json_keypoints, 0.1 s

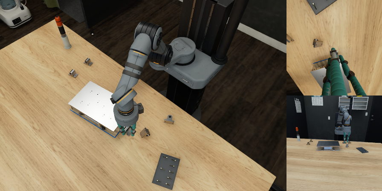R 569 83 115, 0 0 -100, 82 57 0, 34. Base. Camera 864 443 1080, -42 -38 -83, -67 74 0
{"arm": {"points": [568.9, 83.4, 235.0, 546.8, 67.7, 115.0, 591.0, 98.7, 115.0]}, "base": [0.0, 0.0, 0.000]}

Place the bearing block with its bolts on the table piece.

{"arm": {"points": [569.6, 35.0, 237.5, 551.6, 21.2, 117.6, 586.9, 47.8, 117.4]}, "base": [0.0, 0.1, 0.000]}
